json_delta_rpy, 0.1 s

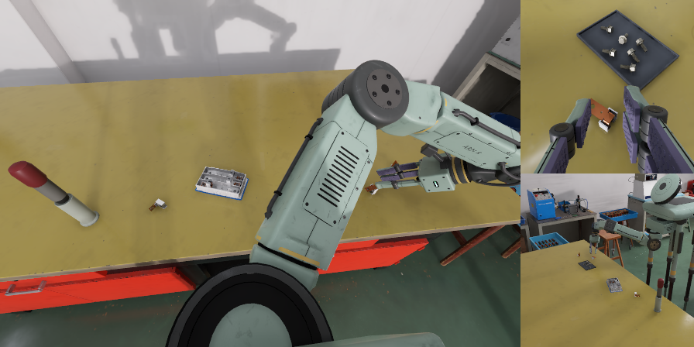R 552 -406 71, 44 54 -72, 77 -64 -1, 31. Base. Camera 232 -9 540, 63 -7 -77, -11 -99 0

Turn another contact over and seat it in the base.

{"arm": {"position": {"x": -1.6, "y": 1.0, "z": -0.2}, "rotation": {"roll": 1.2, "pitch": -1.3, "yaw": -7.2}}}
